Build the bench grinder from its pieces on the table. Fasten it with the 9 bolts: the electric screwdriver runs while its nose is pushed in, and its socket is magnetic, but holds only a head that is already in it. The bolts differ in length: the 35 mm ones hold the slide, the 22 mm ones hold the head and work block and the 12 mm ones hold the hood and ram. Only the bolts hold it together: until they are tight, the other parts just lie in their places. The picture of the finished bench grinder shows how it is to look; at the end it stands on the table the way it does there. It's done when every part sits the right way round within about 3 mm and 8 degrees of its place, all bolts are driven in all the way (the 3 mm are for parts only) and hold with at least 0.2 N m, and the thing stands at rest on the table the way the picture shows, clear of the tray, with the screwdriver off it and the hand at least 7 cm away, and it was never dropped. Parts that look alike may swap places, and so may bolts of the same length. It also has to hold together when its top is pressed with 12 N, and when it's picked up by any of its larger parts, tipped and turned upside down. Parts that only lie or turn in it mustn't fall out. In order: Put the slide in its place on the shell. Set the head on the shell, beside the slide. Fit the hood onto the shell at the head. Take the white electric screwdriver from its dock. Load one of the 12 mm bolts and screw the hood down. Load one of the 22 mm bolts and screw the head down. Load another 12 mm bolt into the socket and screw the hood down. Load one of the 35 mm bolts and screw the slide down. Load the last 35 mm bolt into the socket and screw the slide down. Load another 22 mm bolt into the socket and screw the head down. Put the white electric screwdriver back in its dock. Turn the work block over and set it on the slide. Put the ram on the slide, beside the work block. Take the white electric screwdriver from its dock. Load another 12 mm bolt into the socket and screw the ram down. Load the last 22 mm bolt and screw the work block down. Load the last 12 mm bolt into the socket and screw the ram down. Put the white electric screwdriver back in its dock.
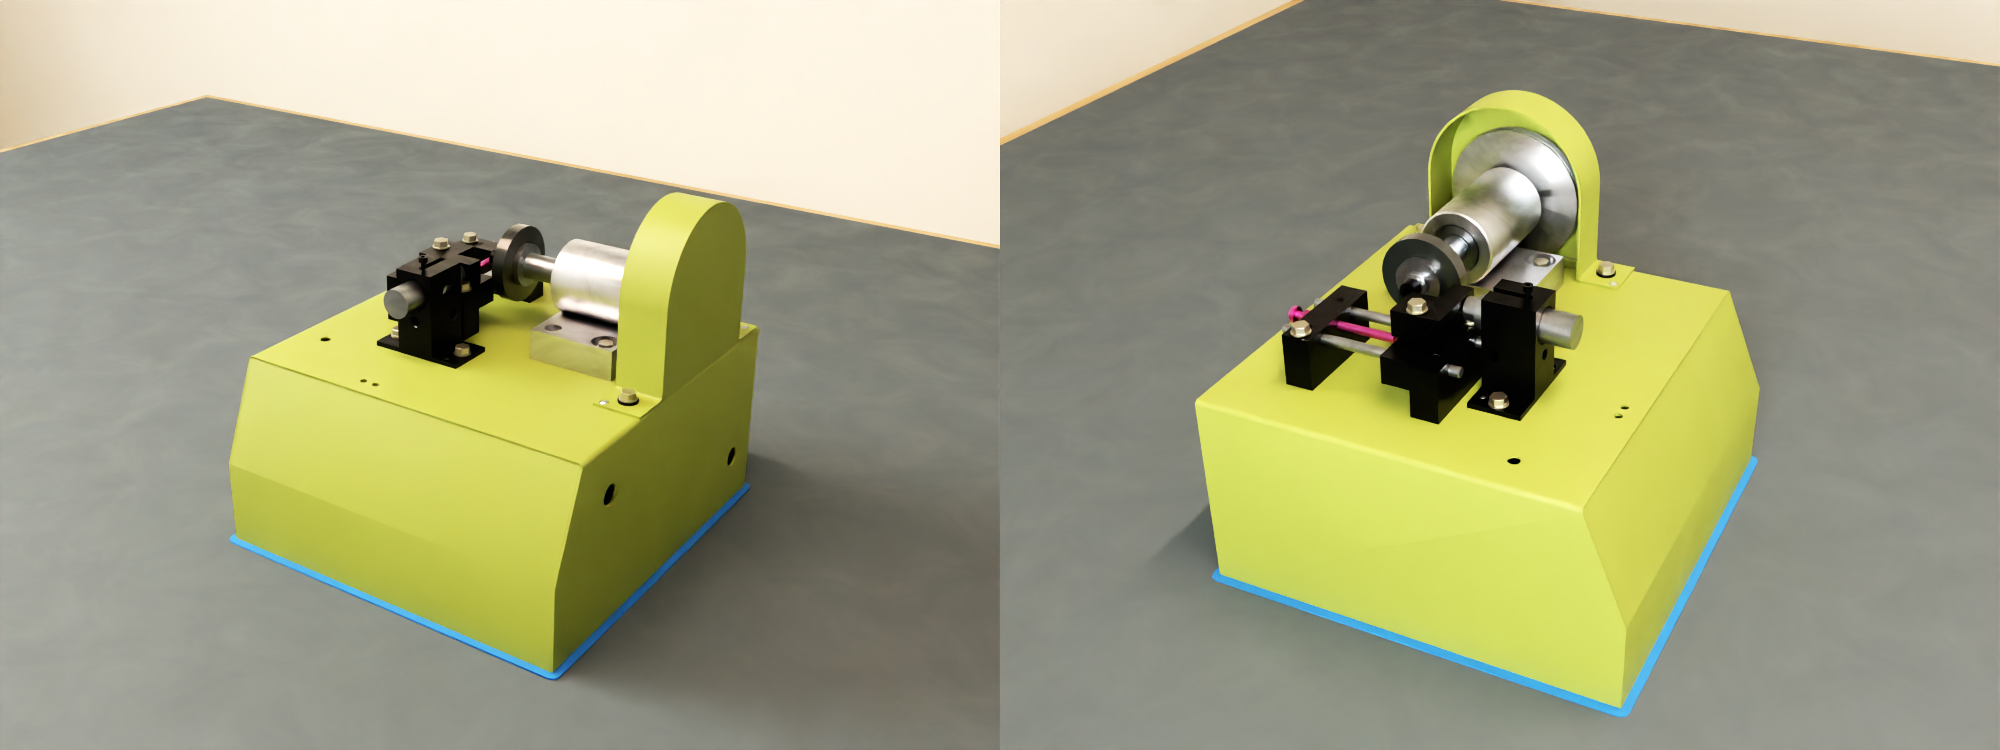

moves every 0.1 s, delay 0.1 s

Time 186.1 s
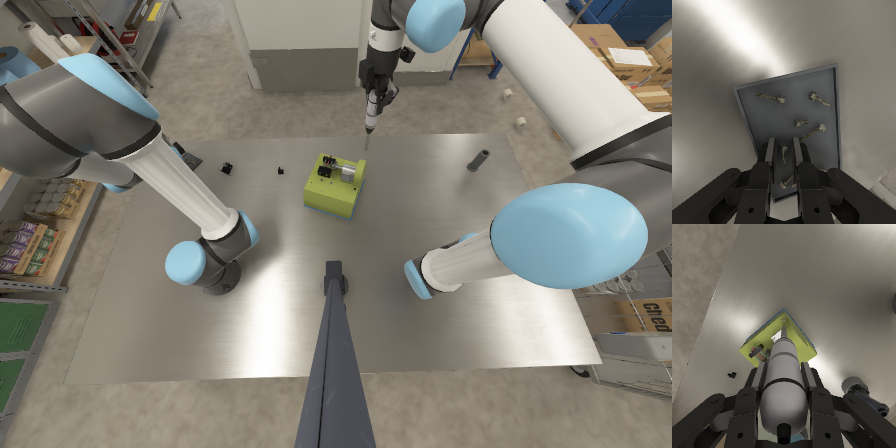C567 R526614393500600500553500415034 L331705408484598514427479566015

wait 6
L500498500
L501492501499500499500
L502487503497500497500
L503491505493500493500
L504499507491500490494
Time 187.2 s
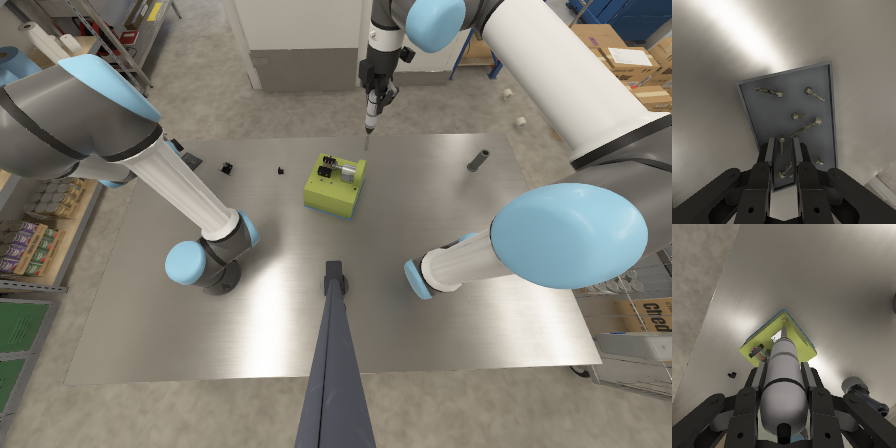C567 R526614393500600500553500415034 L331701409490599509427486567015

L504502506492500491500
L503501504494500493500
L502499503
hold
hold
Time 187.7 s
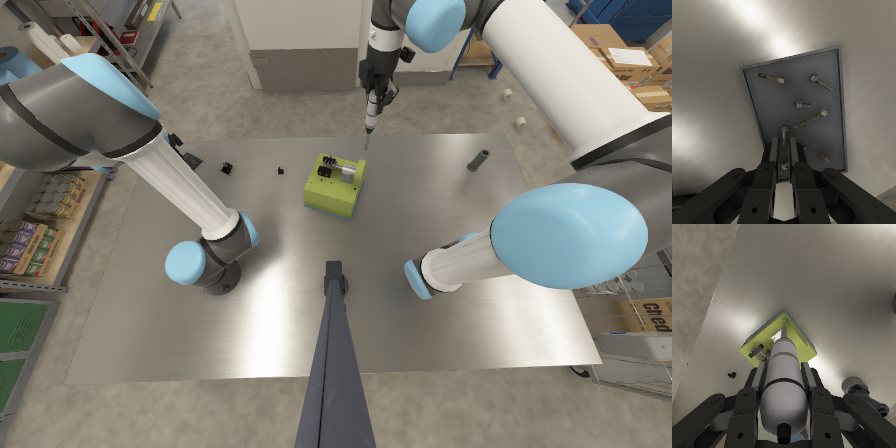C567 R526614393500600500553500415034 L333701411500600500426500567009

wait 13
L500502500499499499500
L500503500
L500504500499500498500
L500503500498500498500
L500503500
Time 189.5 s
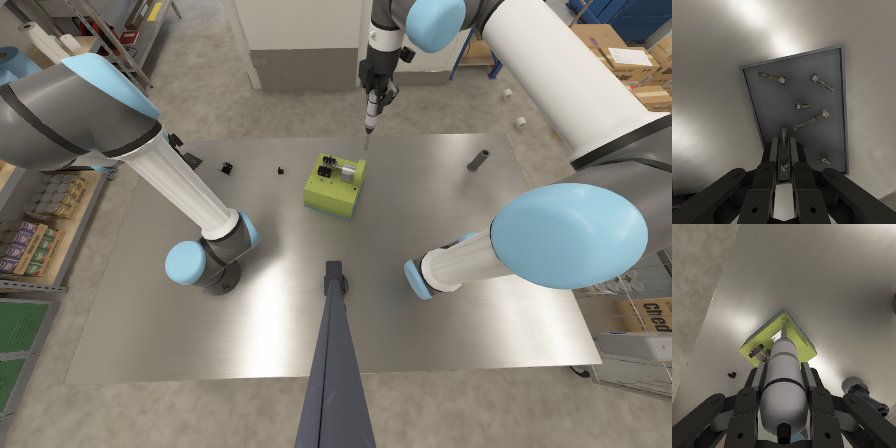C567 R526614393500600500553500415034 L333702411501600499425502567009

L500503500
L500504500
L500504500
L500504500
L500504500
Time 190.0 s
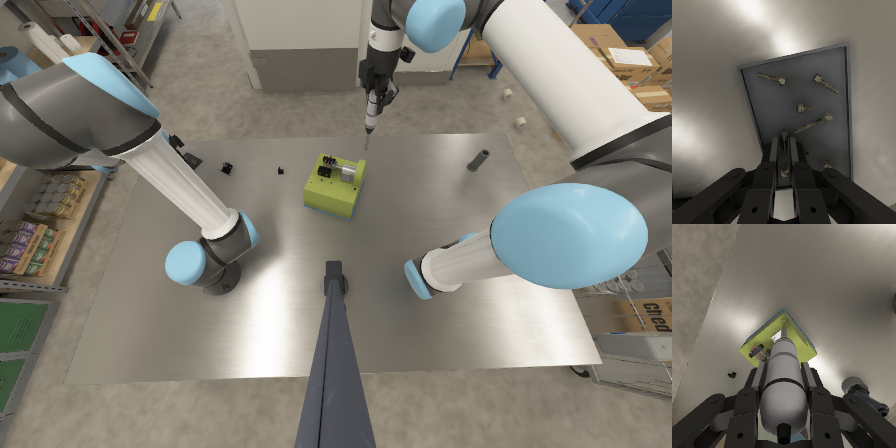C567 R526614393500600500553500415034 L333705411502600497425504566009

L500503500
L500500500
hold
hold
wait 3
L500500500500500500491
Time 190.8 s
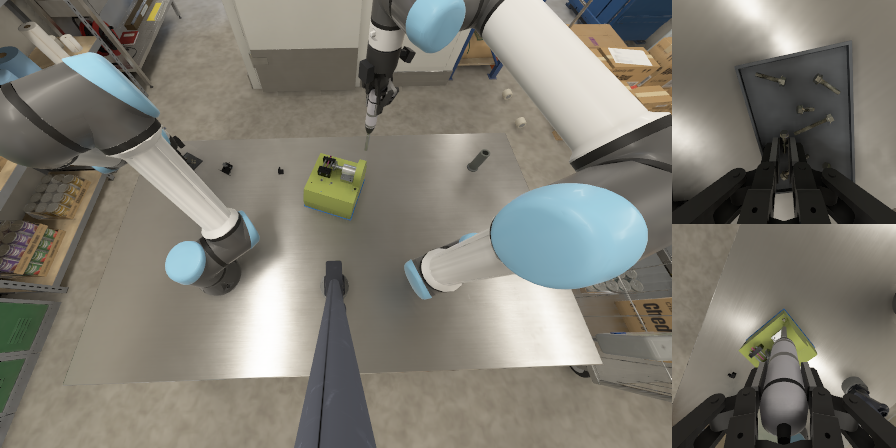C567 R526614393500600500553500415034 L333705411502600497425504566009

hold
hold
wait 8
R499499500 L500499500
R491498498 L501491500
R482496496 L503480499499499500500
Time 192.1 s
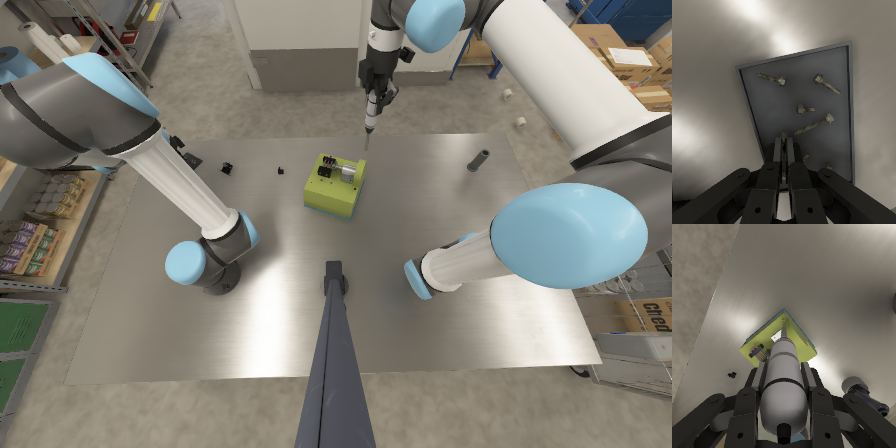C567 R526614393500600500553500415034 L333705411502600497425504566003

R471494494 L513472496494496500500
R461492493 L527469492489492499500
R455492492 L540474490484488499500
R453492491 L547480488481486499500
R451492491 L551483487479485499500
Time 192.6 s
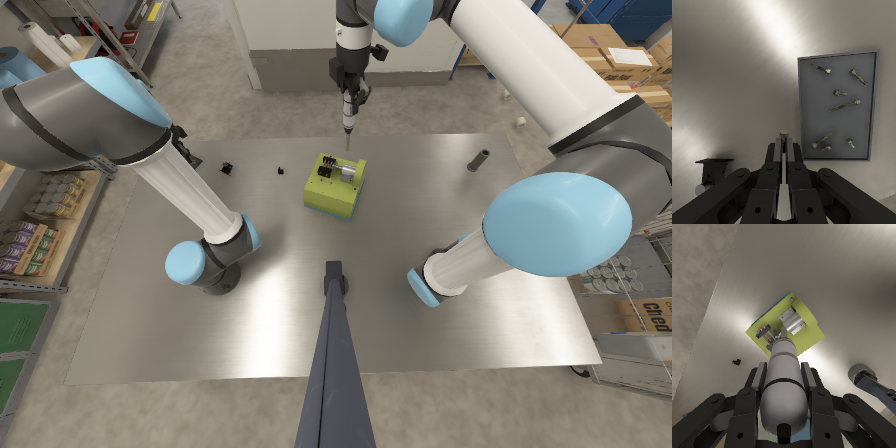C567 R506611389501600500553499415034 L346691407504598480417514553003

R452492492 L550485487479485499500
R451492491 L552485486479484498500
R452491491 L552485486479484498500
R452491491 L553485486479484498500
R453492491 L553486487479485498500
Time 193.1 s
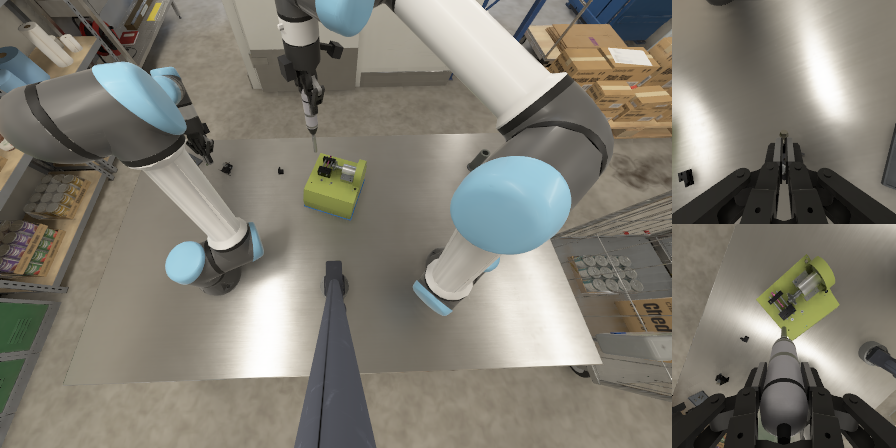C567 R479606384501600500553500415034 L374682400514585449406528520003

R455494491 L553484487479484498500
R458496492 L553483487479484498500
R465499494 L553484487479483498500
R472503495 L554485488479483498500
R483507497 L553485488479484498500
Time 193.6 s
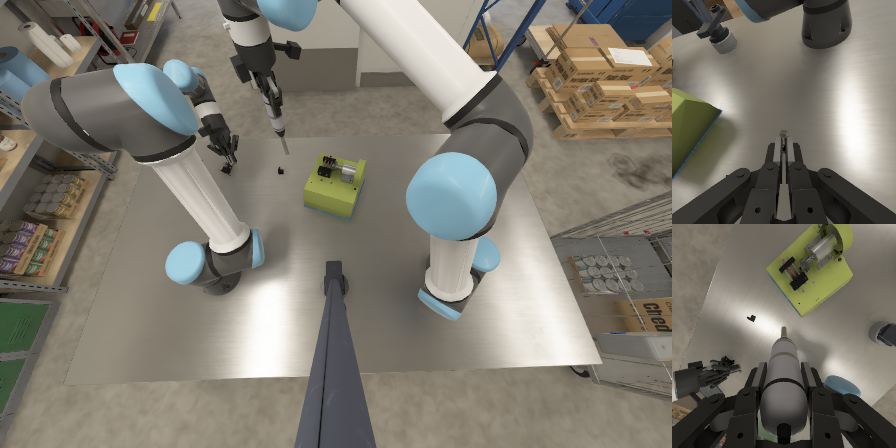C567 R457605380501600500553500415034 L403673392534562429406529481003

R492510499 L553485488479484498500
R498506500 L551485488480484498500
L552485488479483498500
R500498500 L550485489480484499500
L547487490482485499500
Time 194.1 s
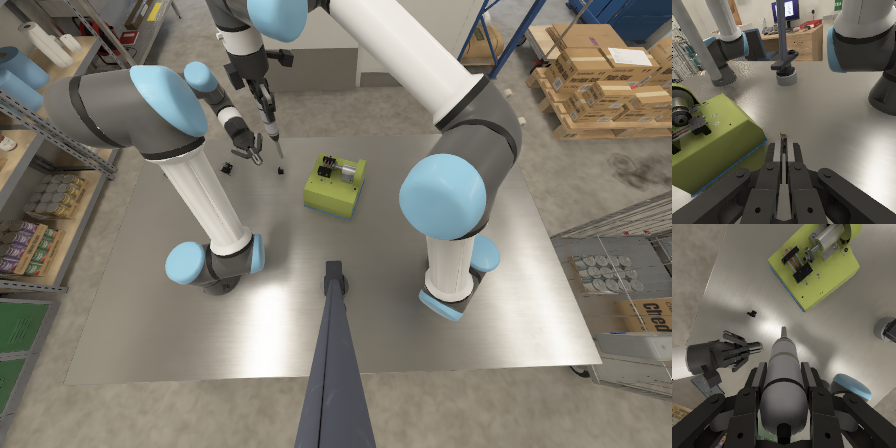C567 R454608379500600500553500415034 L431665385556533424417516446003

L541488491484487499500
L534490493487489499500
L526493495490491499500
L519495496492493499500
L510498498
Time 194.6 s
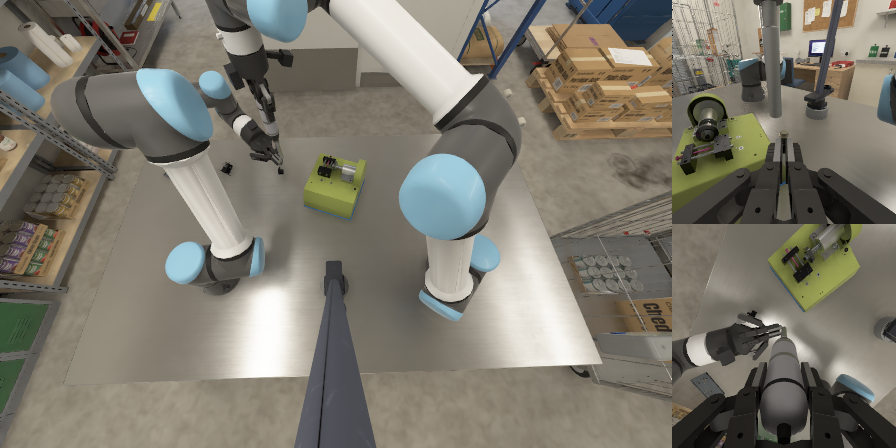C567 R454608379500600500553500415034 L450659381570514430429502429003

hold
L500500500
hold
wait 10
R500501499
R500503499
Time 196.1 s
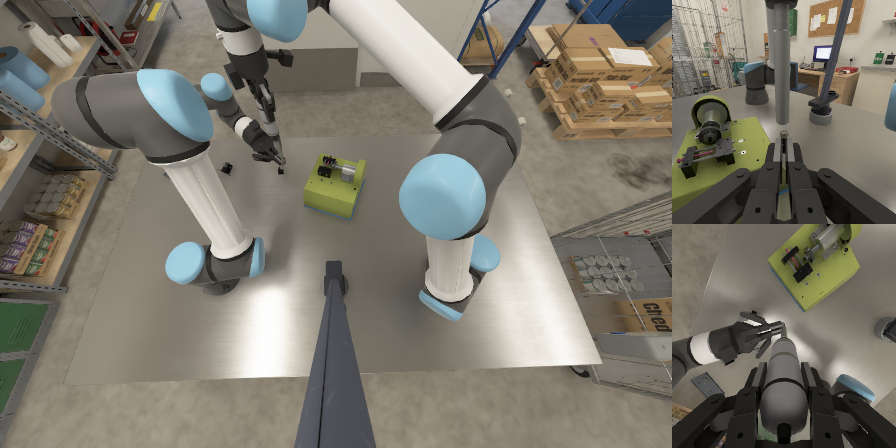C567 R454608379500600500553500415034 L452659381572513431431500428003

R500504499
R500504500
R499502500
hold
hold
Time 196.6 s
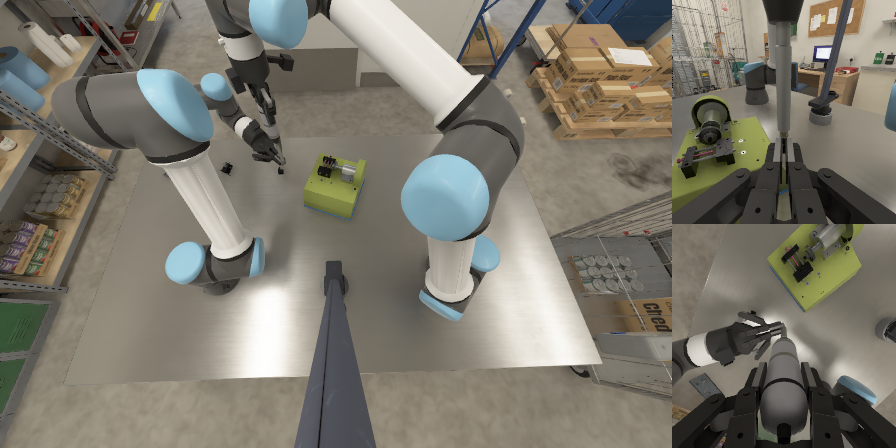C567 R454610379500600500553500415034 L452659381572513431431500428003

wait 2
R501500500
R501501500
R500501500500509500500
R500500499500531500500
R501500499500549500500
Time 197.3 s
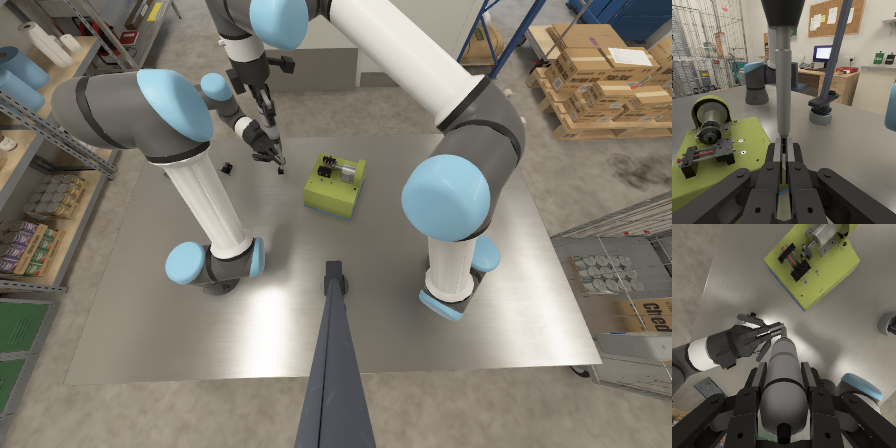C567 R454611379500600500534500406034 L452659381572513431431500428003

R501500499500556500500
R500499500499556500500
R499499500499556500500
R499499500500538500500
R499499500500494500500
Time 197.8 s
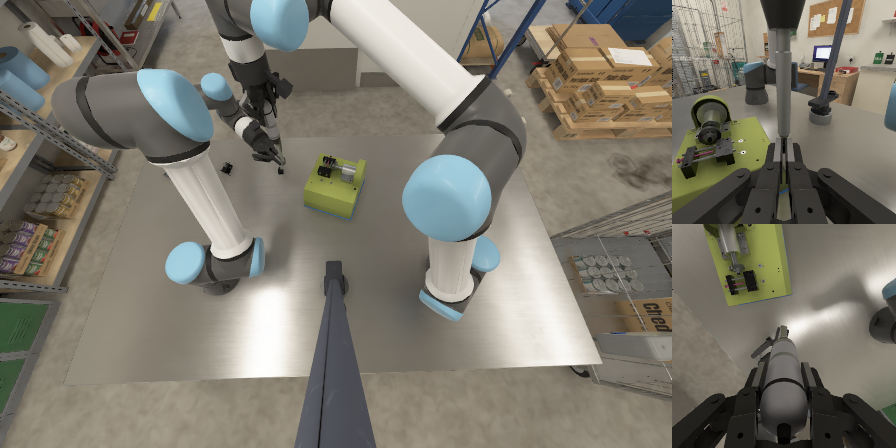C567 R454611379500600500444500417034 L452659381572513431431500428002

R499499501500458500500
R499500501500445500500
R500500500500444501500
R500500500500444501500
R500500500500462500500
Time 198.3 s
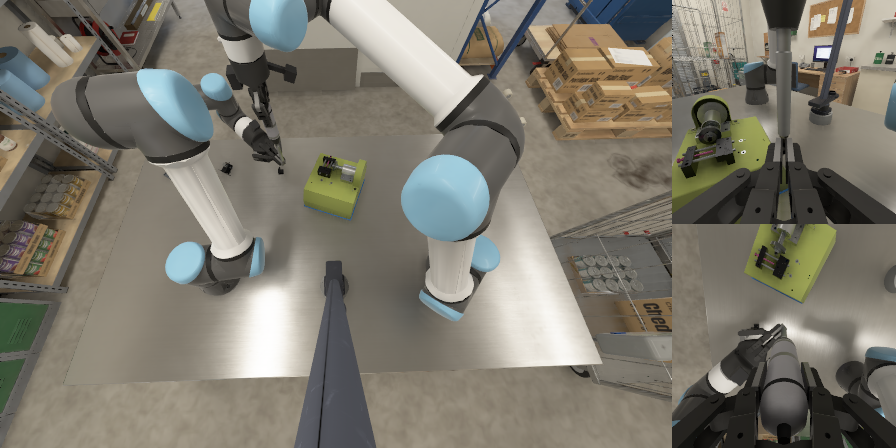C567 R453611379500600500532500405034 L451659381572513432431500428002

R500500500500506500500
R501499500500542500500
R501498499500555500500
R501499499500556500500 L500500500
R500499499500557500500
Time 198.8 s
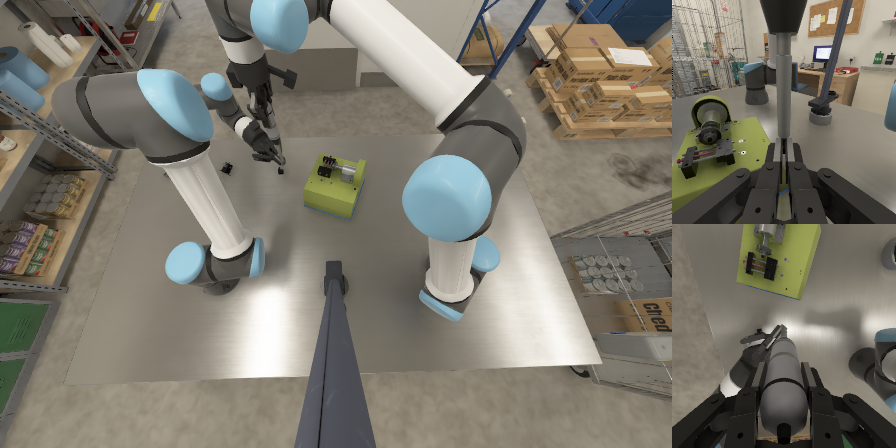C567 R454612379500600500481500402034 L452659381572512431431500428002

R500499500499538500500
R500499500499494500500
R500499500500458500500
R499499500500445500500
R499499501499444500500
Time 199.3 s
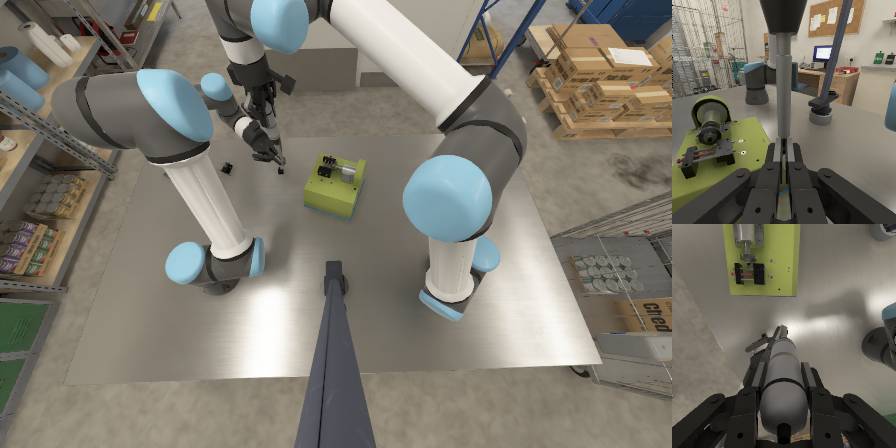C567 R454611379500600500480500402034 L452659381572513432431500428003

R499499501499445500500
R500499500500455501500
R501499499500480501500
R501499499500499500500
R500499500499504500500
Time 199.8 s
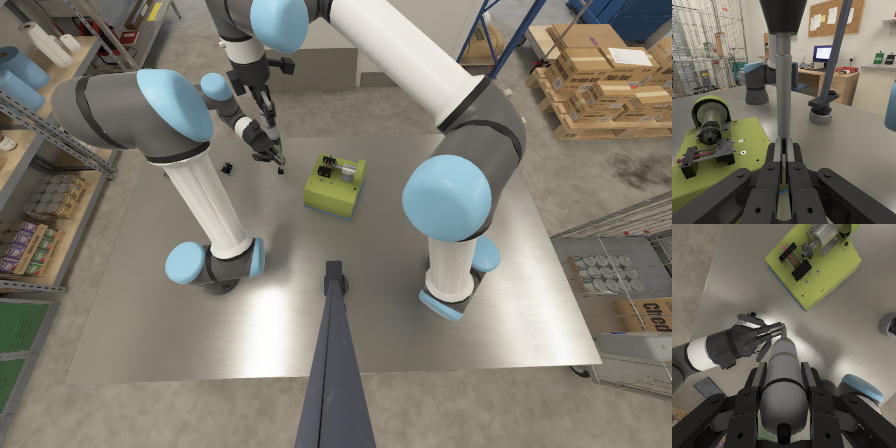C567 R454612379500600500548500412034 L452659381572513432431500428002

hold
hold
hold
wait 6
L500500500500500500514
L500500500500500500511
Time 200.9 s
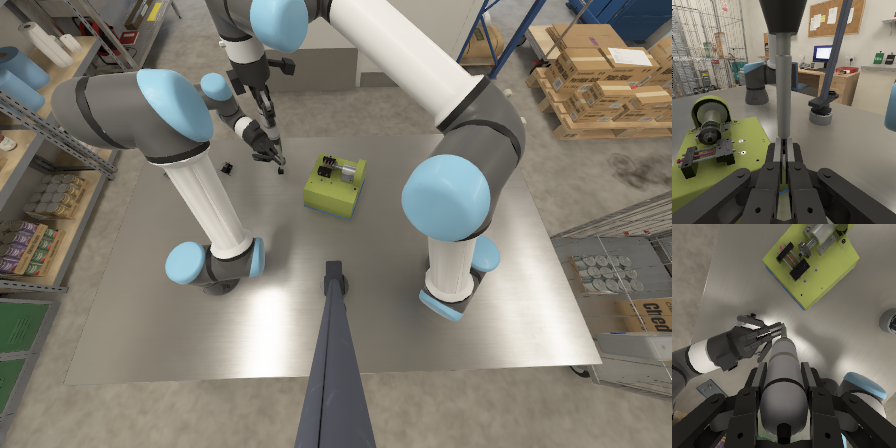C567 R454612379500600500546500411034 L452659381572513431431500428002

hold
hold
hold
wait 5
R502498498
R505497495
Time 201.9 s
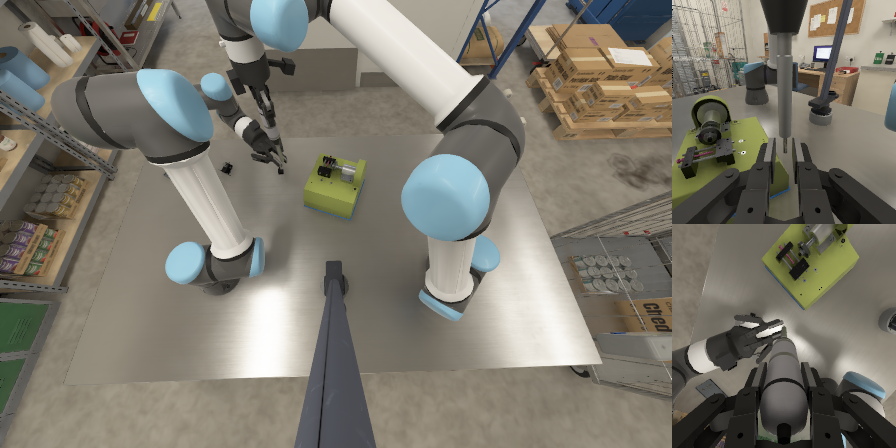C567 R454612379500600499546499411034 L452659381572513431431500428017

R514495494501499500500
R525493496
R536493502500499500500
R545497509499498500500
R549499515500498500500
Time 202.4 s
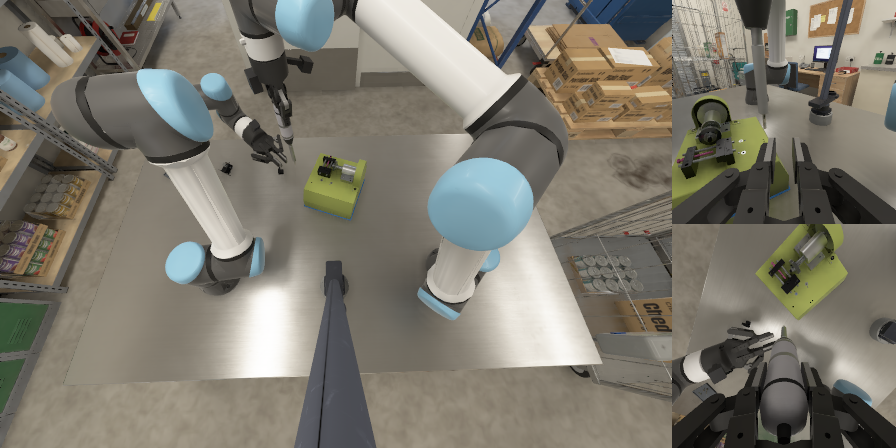C567 R467610378500600499547499412034 L452659381572513432431500428017

R550499516500498500500
R551498516500498499500
R550498516501498499500
R550500516
R550503517500498499500
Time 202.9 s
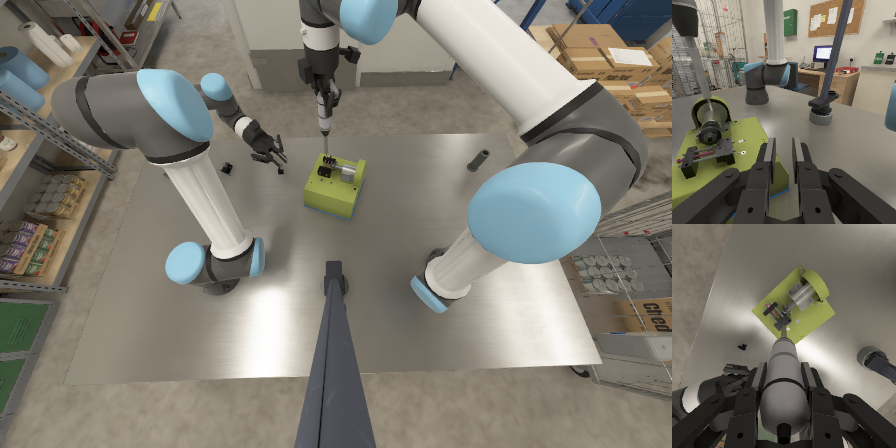C567 R494610387499600500551500414034 L452659381572513432431500428017

R541514514
R528528509
R515534504
R506533502
R501526501
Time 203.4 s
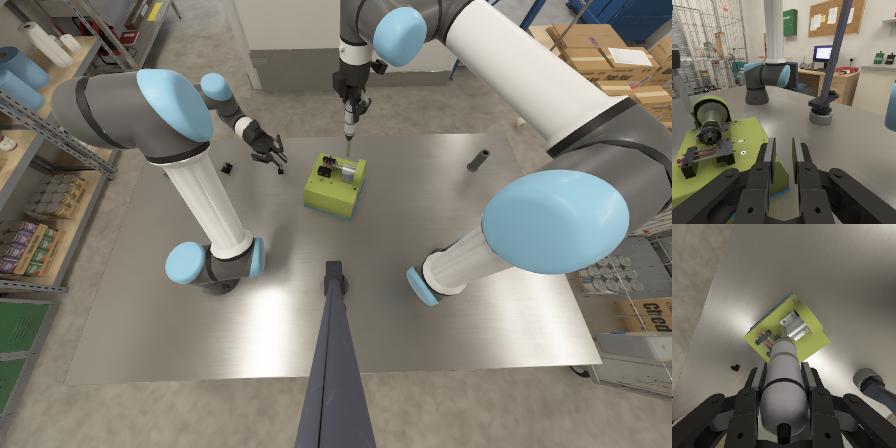C567 R511622392500600499552499414034 L452659381572513432431500428017

R500520500
R499510500
hold
hold
R500499499
hold
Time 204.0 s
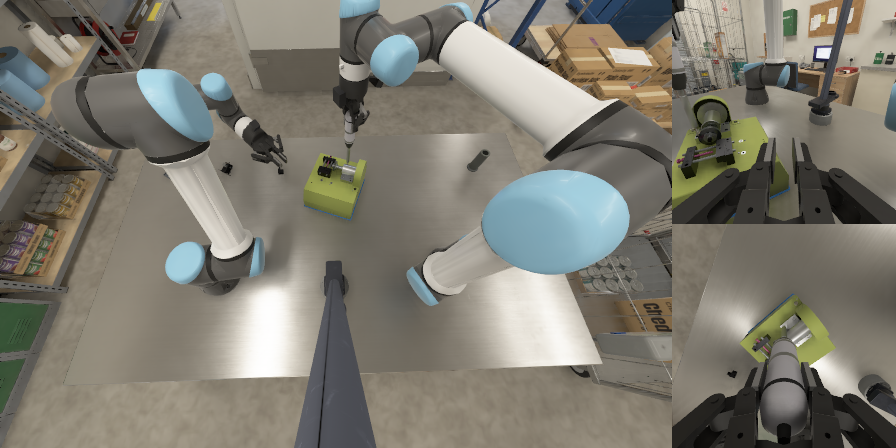C567 R511630392500600499552499414034 L452659381572513432431500428017

hold
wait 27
R500500500
R499501499
R499501499
R499501499
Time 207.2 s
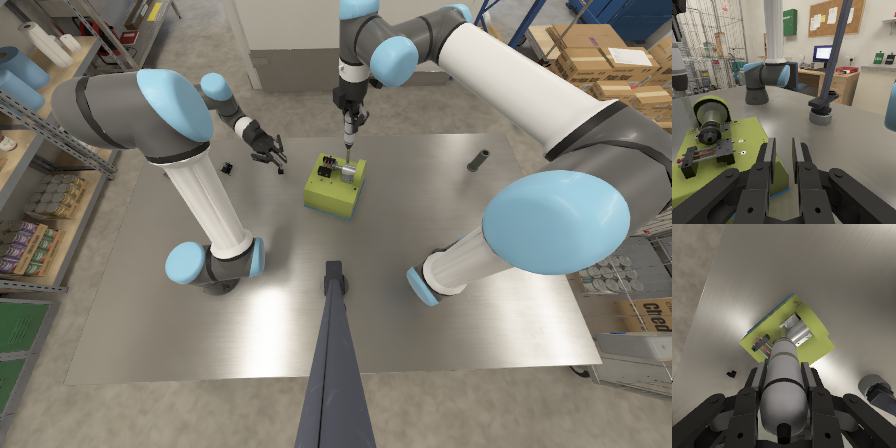C567 R511631392500600499552499414034 L452659381572513431431500428017

hold
R500501499
R500502500
R500503500
R500503500
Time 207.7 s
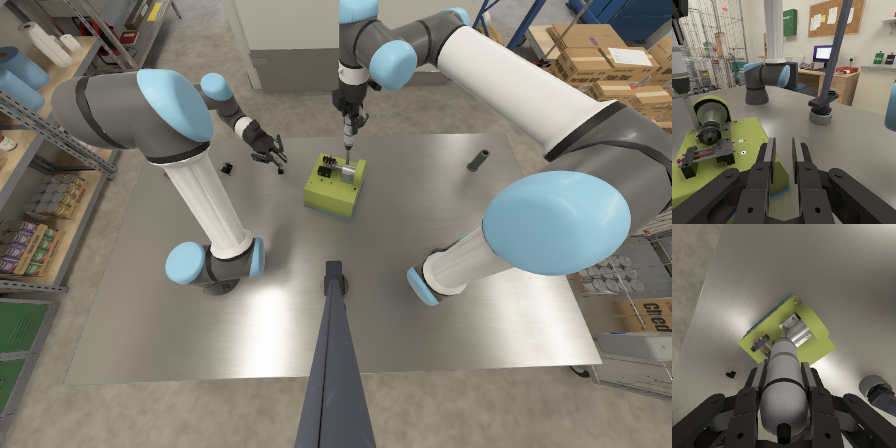C567 R510632391500600499552499414034 L452659381572513431431500428017

R500503500
R500503500
R500504500
R500504500
R500503500
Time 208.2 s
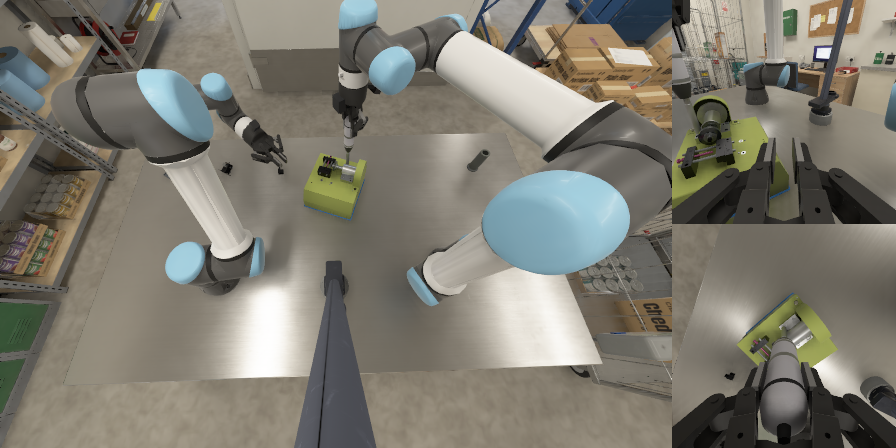C567 R510634392500600499552499414034 L452659381572513431431500428017

R500503500
R500503500
R500499500
hold
hold
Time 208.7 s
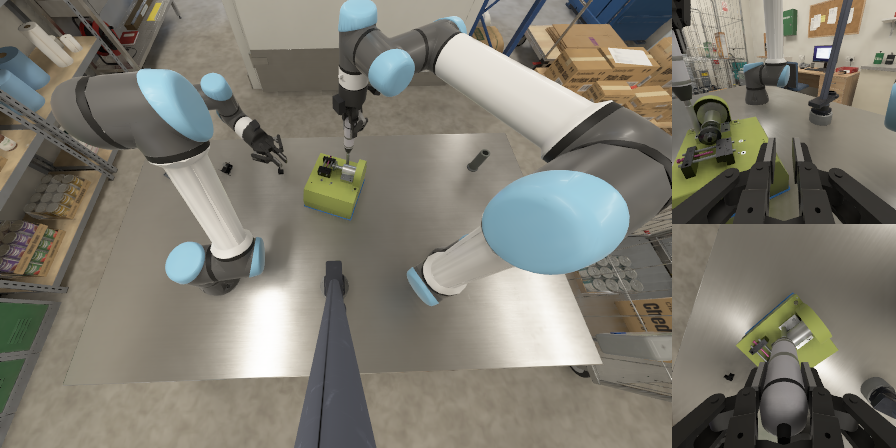C567 R510635392500600499552499414034 L452659381572513431431500428017

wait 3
R500500500
R500502500
R500503500
R500504500
hold
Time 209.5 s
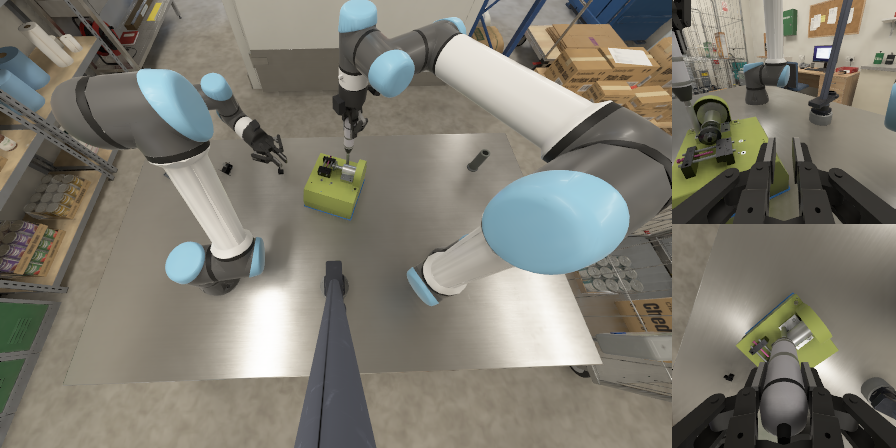C567 R510636392500600499552499414034 L452659381572513431431500428017

R500503500
R500504500
hold
hold
hold
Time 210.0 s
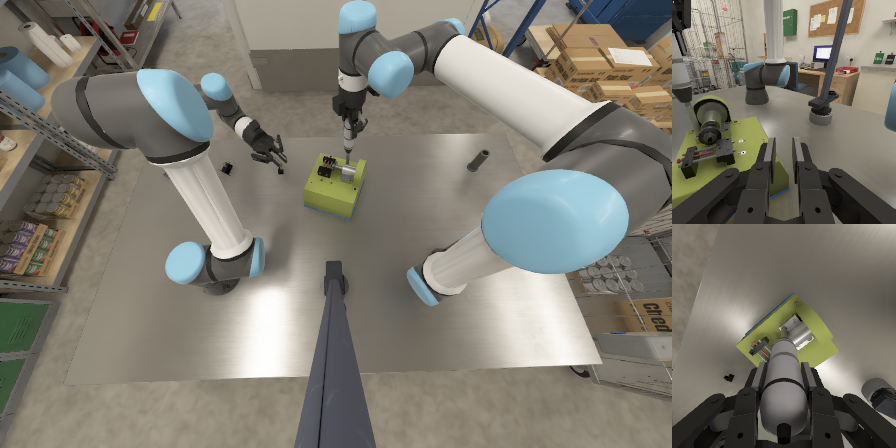C567 R510636392500600500552499414034 L452659381572513431431500428017

R500504499
hold
R500504500
R500504500
hold
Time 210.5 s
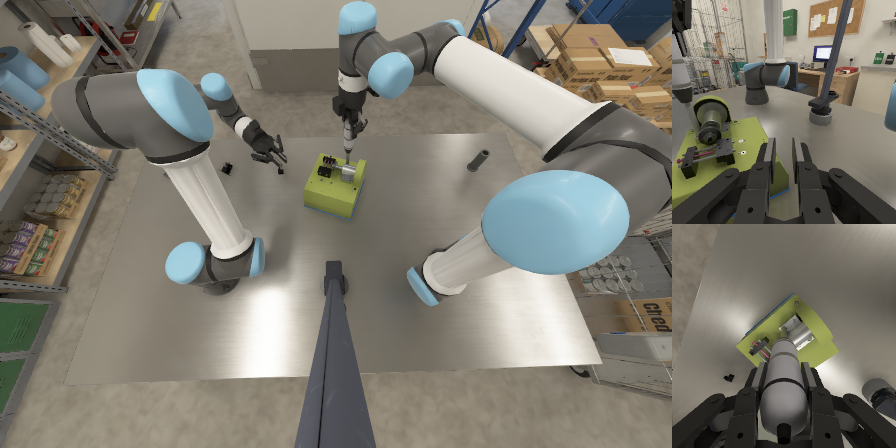C567 R510636392501600499552499414034 L452659381572513431431500428017

R500504499
hold
hold
R500504500
hold
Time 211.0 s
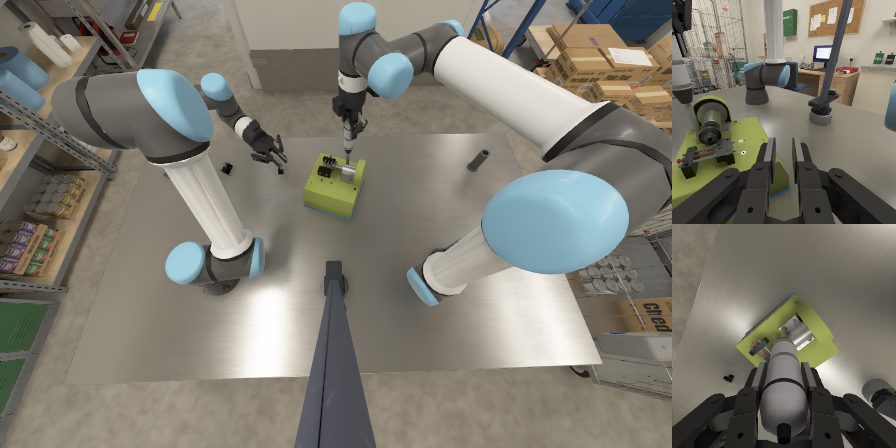C567 R510637392501600500552499414034 L452659381572513431431500428017

R500505499
hold
hold
hold
R500504500
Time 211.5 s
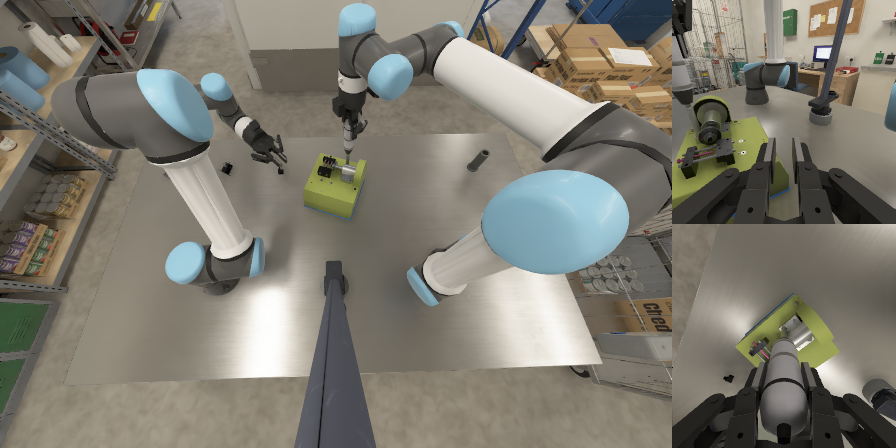C567 R510637392501600500552499414034 L452659381572513431431500428017

hold
hold
R500504499
hold
R500505499
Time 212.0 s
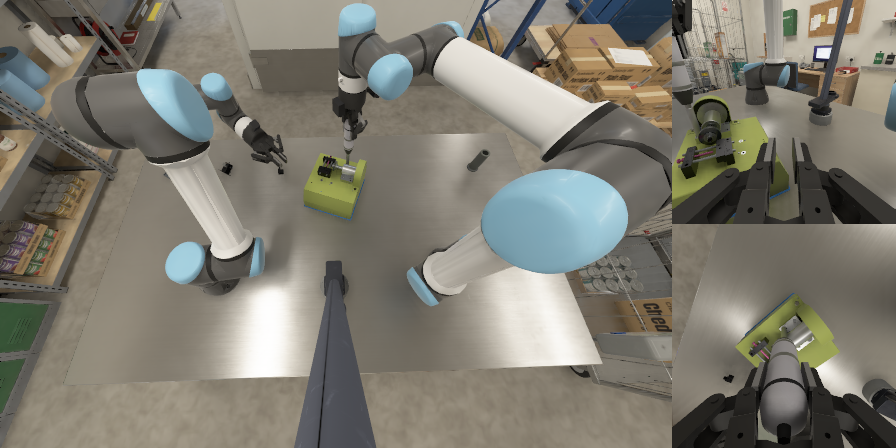C567 R510637392501600500552499414034 L452659381572513431431500428017

hold
R500504500
hold
hold
hold
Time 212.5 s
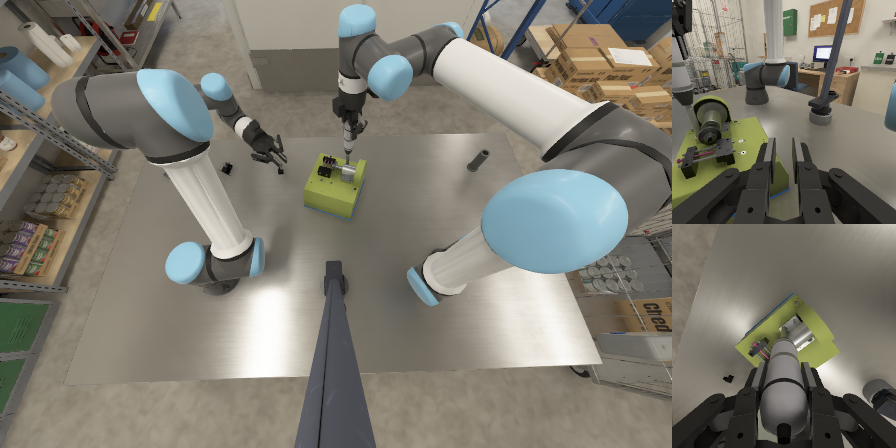C567 R510637392501600500552499414034 L452659381572513431431500428017

hold
R500504499
R500505499
hold
R500504500
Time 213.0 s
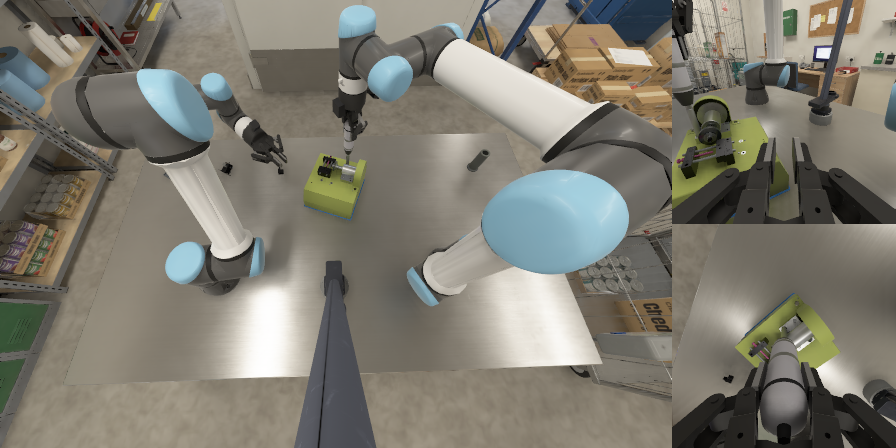C567 R510638392500600500552500414034 L452659381572513431431500428017

hold
hold
hold
hold
hold
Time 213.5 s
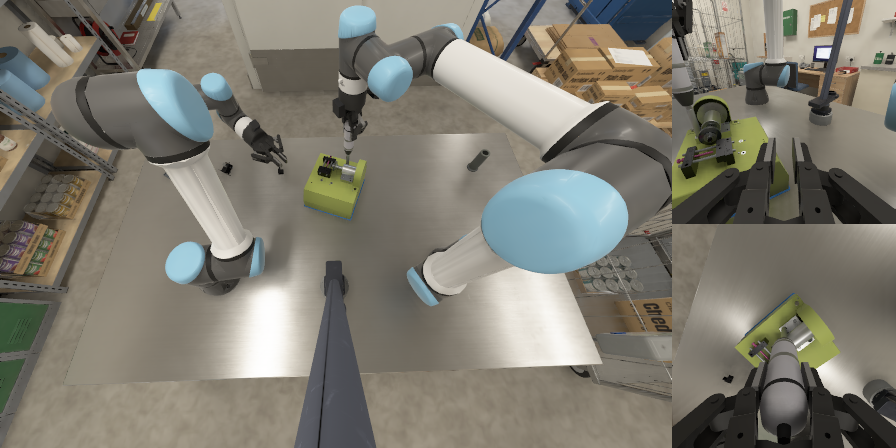C567 R510638392500600500552499414034 L452659381572513431431500428017

hold
hold
hold
hold
R500504500
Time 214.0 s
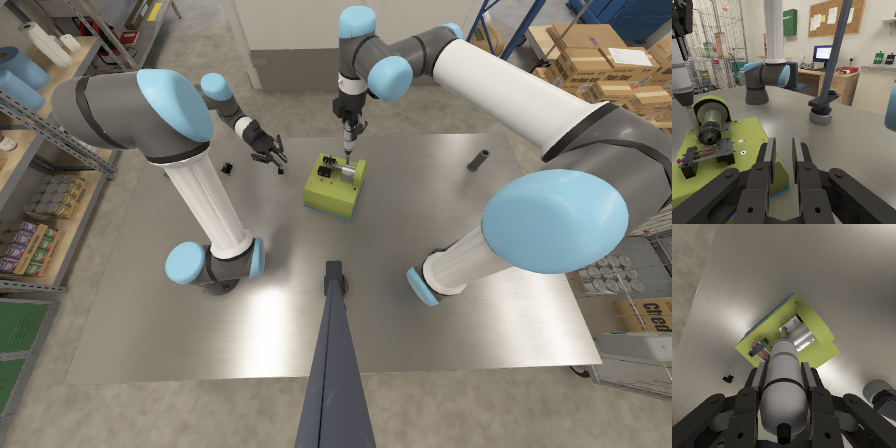C567 R510638392500600500552499415034 L452659381572513431431500428017

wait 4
R500504499
hold
R500504500
hold
hold
hold
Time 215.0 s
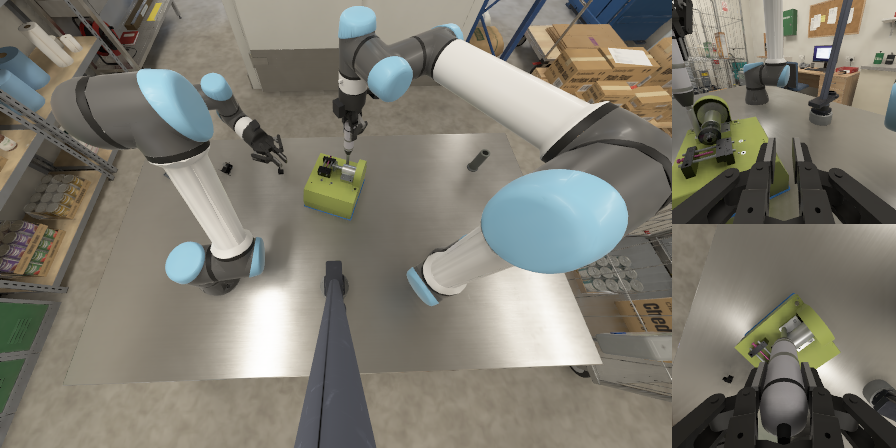C567 R510638392500600499552499415034 L452659381572513431431500428017

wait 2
R500502499
R500499499
R500495500
R500491500
R500490500
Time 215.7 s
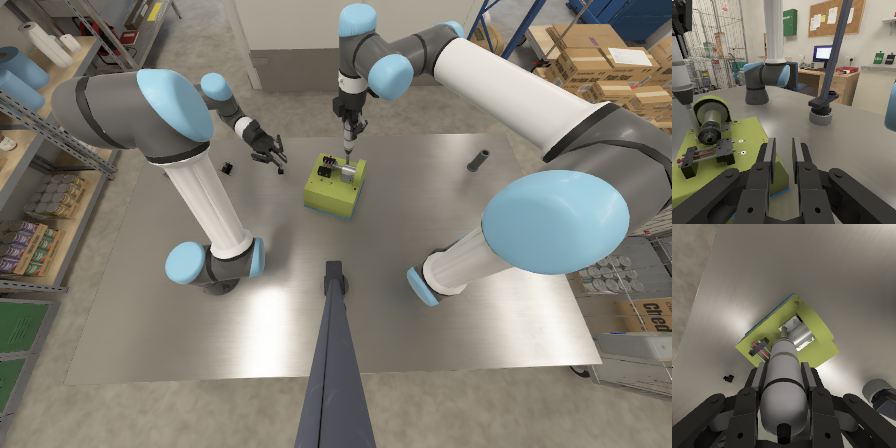C567 R510637392500600500552499414034 L452659381572513431431500428017

R500493500
R500497500
hold
hold
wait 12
R500496500 L496501501501502499503
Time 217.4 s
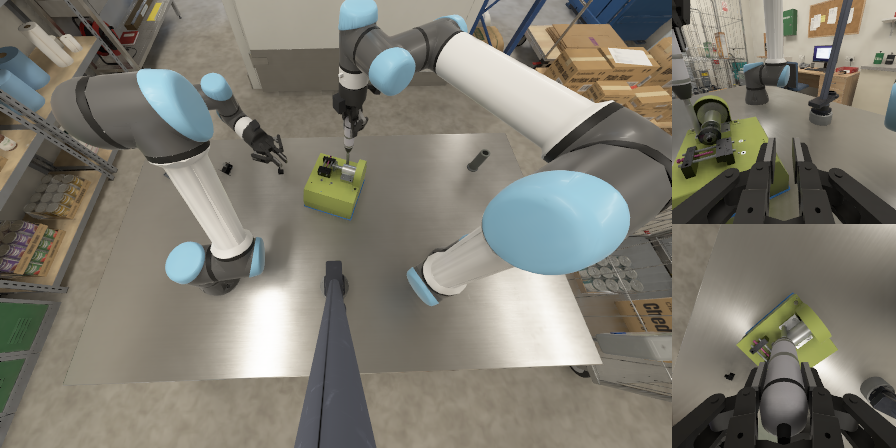C567 R510634391500600499552499414034 L452659381572513431431500428017

R500488500 L487503504504506497500
R500479500 L476506507508511494494
R500471500 L466509510512516491500
R500467500 L460511512515519489500
R500469500 L456512514516521488500
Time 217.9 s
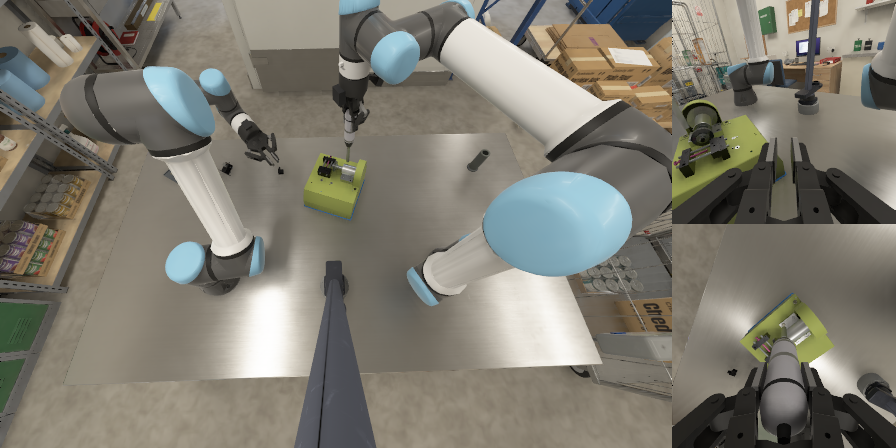C567 R510626392500600500552500414034 L442662384562515423421515440015

R500475500 L454512515516522489500
R500481500 L454513515516523489500
R500486500 L454513515516523488500
L455512515516523488500
L454512515517523488500
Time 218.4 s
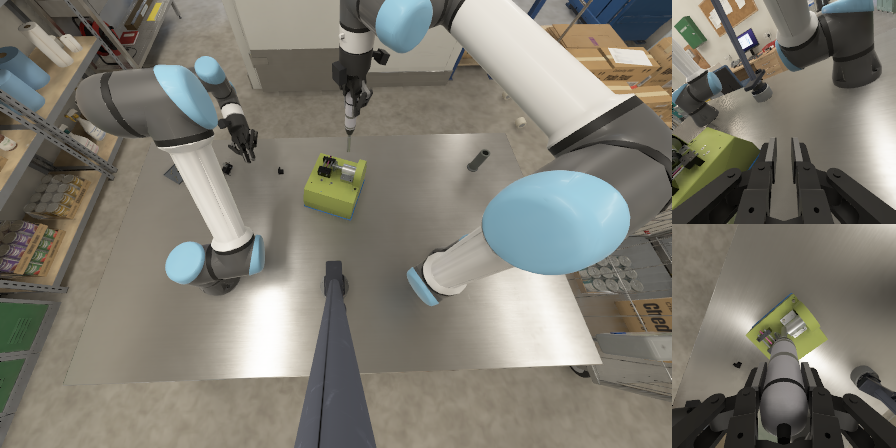C567 R510614391500600500552499414034 L417668392533530411413546483015

L454512515517523489500
L454512516517523489500
L453512516517523489500
L454512516517523489500
L453513517518523488500
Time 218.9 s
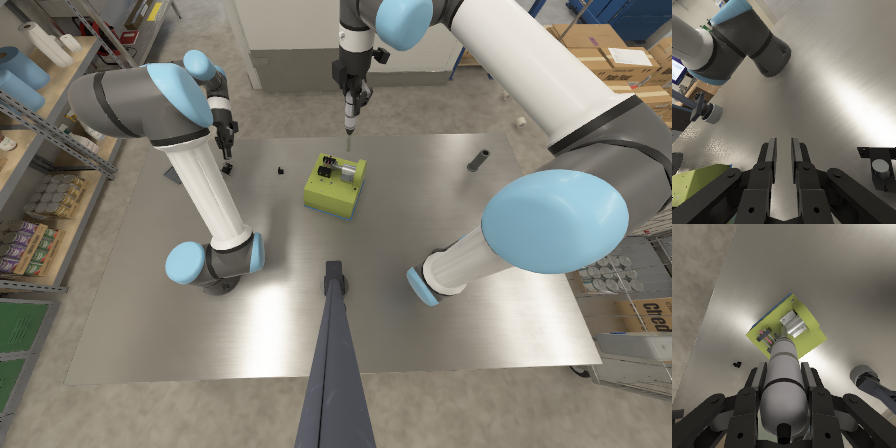C567 R510614391500600499552499414034 L392675400507553415429562533015

L454513516518523489500
L454512516518523489500
L454511517518523489500
L453511517518523489500
L454512517518523489500
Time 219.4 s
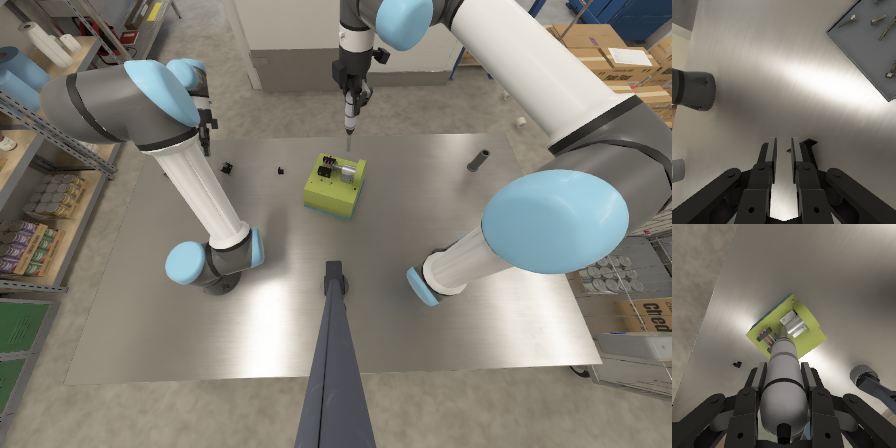C567 R510614391500600499552499414034 L366682410491577437466557575015

L456513516518522489500
L456513516518522489500
L457515517517521489500
L462518515515518491500
L472522511512514493500
